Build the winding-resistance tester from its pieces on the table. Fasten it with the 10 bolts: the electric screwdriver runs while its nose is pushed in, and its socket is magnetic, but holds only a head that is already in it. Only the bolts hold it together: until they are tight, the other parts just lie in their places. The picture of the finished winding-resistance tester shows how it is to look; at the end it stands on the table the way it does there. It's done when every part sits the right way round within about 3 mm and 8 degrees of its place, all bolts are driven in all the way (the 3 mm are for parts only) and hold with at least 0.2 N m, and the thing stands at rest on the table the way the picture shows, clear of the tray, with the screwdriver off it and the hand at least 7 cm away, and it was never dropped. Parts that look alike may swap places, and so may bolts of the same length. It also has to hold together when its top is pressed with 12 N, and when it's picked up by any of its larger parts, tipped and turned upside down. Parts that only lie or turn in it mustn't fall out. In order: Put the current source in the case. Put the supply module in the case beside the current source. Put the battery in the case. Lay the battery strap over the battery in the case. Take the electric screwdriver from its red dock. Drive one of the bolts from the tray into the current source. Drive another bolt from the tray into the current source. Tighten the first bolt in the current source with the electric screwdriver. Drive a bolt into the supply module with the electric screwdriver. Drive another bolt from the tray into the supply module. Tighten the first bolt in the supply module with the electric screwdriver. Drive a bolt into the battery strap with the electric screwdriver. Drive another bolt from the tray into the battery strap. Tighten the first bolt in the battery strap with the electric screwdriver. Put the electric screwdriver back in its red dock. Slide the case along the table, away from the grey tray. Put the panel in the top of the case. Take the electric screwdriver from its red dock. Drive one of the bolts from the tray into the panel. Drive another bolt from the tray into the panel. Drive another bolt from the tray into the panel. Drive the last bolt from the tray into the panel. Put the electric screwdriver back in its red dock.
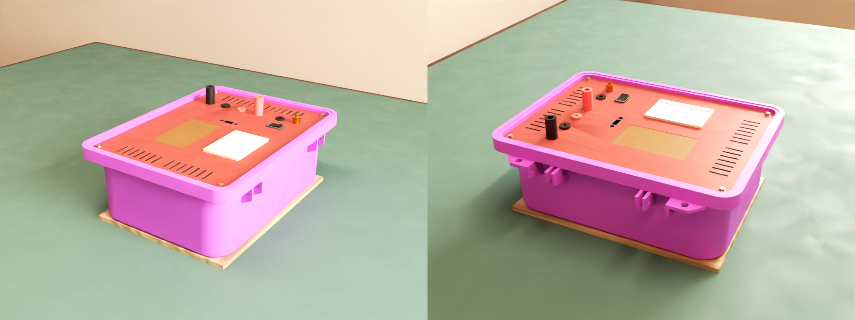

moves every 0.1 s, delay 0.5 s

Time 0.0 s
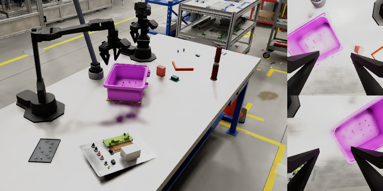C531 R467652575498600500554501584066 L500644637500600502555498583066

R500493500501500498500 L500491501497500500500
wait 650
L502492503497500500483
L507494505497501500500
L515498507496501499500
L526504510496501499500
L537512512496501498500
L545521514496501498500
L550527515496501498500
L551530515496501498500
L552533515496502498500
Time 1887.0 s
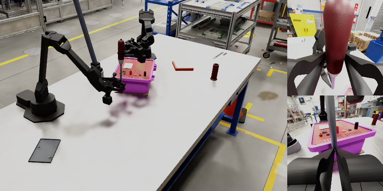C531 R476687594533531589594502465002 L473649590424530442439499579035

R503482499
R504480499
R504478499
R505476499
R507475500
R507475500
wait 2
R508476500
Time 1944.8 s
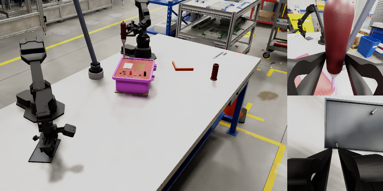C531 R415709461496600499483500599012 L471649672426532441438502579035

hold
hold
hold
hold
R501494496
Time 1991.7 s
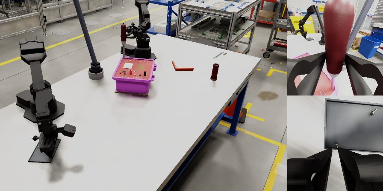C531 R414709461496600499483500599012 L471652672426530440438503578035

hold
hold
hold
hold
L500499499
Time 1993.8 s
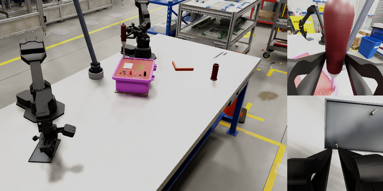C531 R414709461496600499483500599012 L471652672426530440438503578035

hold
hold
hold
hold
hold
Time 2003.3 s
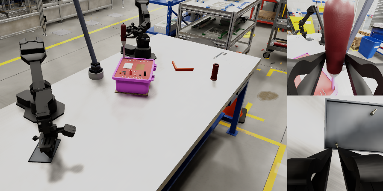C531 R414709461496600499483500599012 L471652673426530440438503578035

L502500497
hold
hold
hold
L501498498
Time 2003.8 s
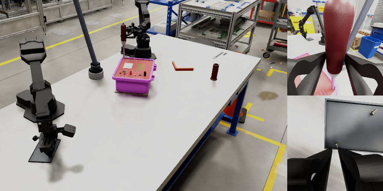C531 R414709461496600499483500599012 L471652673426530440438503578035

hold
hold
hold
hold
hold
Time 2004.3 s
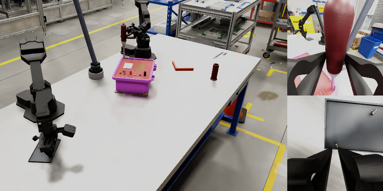C531 R414709461496600499483500599012 L471652672426530440438502578035

hold
hold
hold
hold
hold
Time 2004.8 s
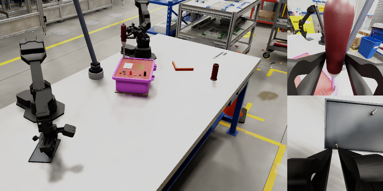C531 R414709461496600499483500599012 L471652672426530440438502578035

hold
hold
hold
hold
hold
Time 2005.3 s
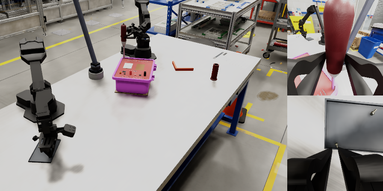C531 R414709461496600499483500599012 L471652672426530440438502578035

hold
L500497499
hold
L499497500
L499496500
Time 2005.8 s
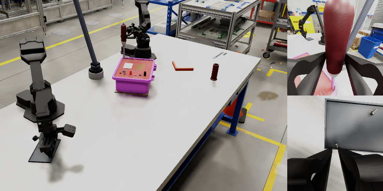C531 R414709461496600499483500599012 L471652672426530440438502578035

L499497500
hold
L499498501
L500499501
L500500501
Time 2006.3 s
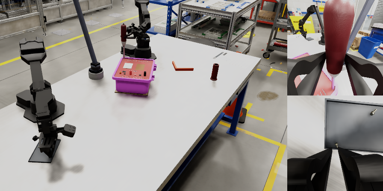C531 R414709461496600499483500599012 L471652672426530440438502578035

hold
hold
L501500501
hold
hold
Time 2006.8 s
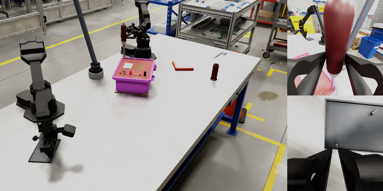C531 R414709461496600499483500599012 L471652672426530440438502578035

hold
hold
hold
hold
hold
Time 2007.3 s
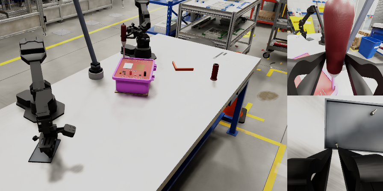C531 R414709461496600499483500599012 L471652672426530440438503578035

hold
hold
hold
hold
hold
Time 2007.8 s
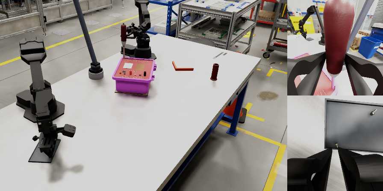C531 R414709461496600499483500599012 L471652672426530440438503578035

hold
hold
hold
hold
hold
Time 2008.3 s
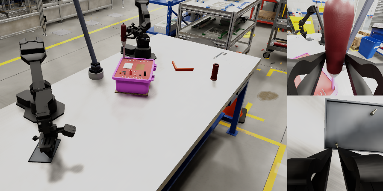C531 R414709461496600499483500599012 L471652672426530440438503578035

hold
hold
hold
hold
hold
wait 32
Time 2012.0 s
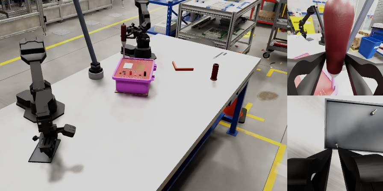C531 R414709461496600500483500599012 L471652672426529440438503578035

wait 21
L501499501
hold
hold
hold
hold
hold
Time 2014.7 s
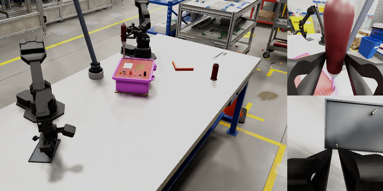C531 R414709461496600500483500599012 L471652672426529440438503578035

hold
hold
hold
hold
hold
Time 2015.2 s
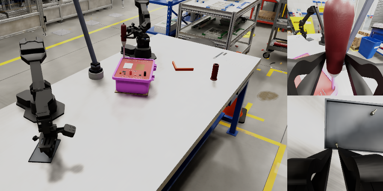C531 R414709461496600500483500599012 L471652673426529440438503578035

hold
hold
hold
hold
L501499500
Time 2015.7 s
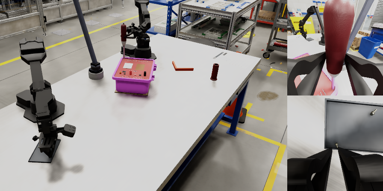C531 R414709461496600500483500599012 L471652673426529440438503578035

hold
hold
hold
hold
hold
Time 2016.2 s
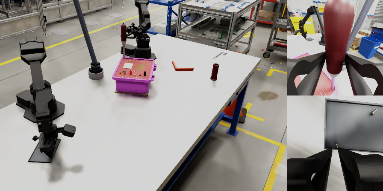C531 R414709461496600500483500599012 L471652673426529440438503578035

hold
hold
hold
hold
hold
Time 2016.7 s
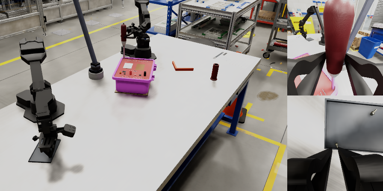C531 R414709461496600500483500599012 L471652673426529440438503578035

hold
hold
hold
hold
hold
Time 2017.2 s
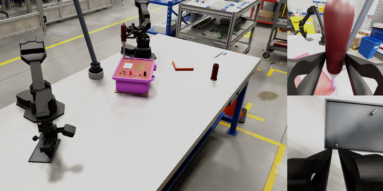C531 R414709461496600500483500599012 L471652673426529440438503578035

hold
hold
hold
hold
hold
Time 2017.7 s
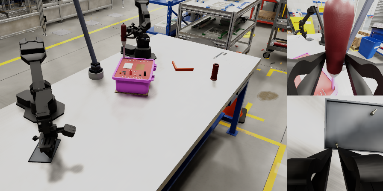C531 R414709461496600500483500599012 L471652673426529440438503578035

hold
hold
hold
hold
hold
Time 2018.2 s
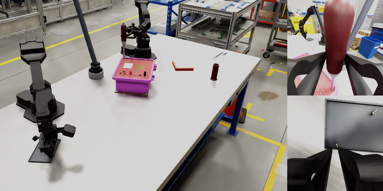C531 R414709461496600500483500599012 L471652673426529440438503578035

hold
hold
hold
hold
hold
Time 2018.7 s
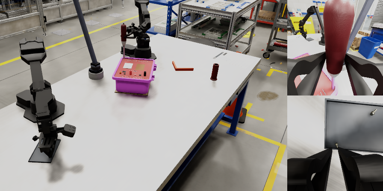C531 R414709461496600500483500599012 L471652673426529440438503578035

hold
hold
hold
hold
hold
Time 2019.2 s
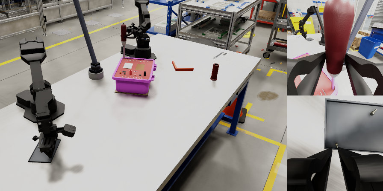C531 R414709461496600500483500599012 L471652673426529440438503578035

hold
hold
hold
hold
hold
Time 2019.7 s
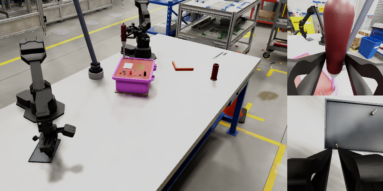C531 R414709461496600500483500599012 L471652673426529440438503578035

hold
hold
hold
hold
hold
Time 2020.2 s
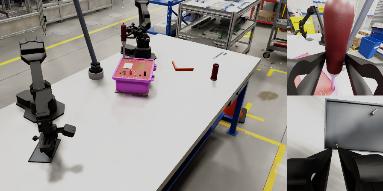C531 R414709461496600500483500599012 L471652673426529440438503578035

hold
hold
hold
hold
hold
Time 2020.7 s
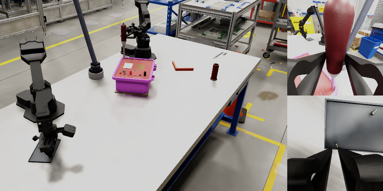C531 R414709461496600500483500599012 L471652673426529440438503578035

hold
hold
hold
hold
hold
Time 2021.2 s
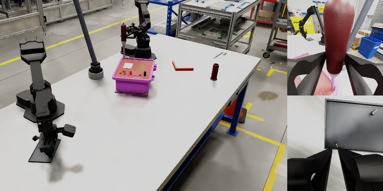C531 R414709461496600500483500599012 L471652673426529440438503578035

hold
hold
hold
hold
hold
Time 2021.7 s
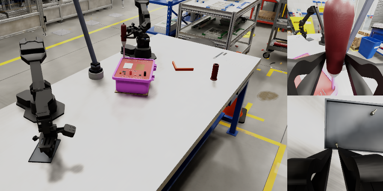C531 R414709461496600500483500599012 L471652673426529440438503578035

hold
hold
L501497499
L501495497
L500492496
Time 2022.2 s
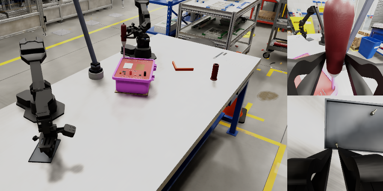C531 R414709461496600500483500599012 L471652673426529440438503578035

L500490495
hold
hold
hold
hold
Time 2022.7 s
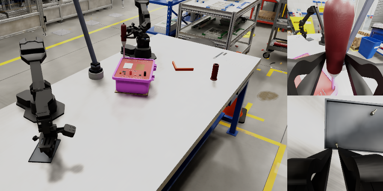C531 R414709461496600500483500599012 L471652672426529440438503578035

hold
hold
hold
hold
hold
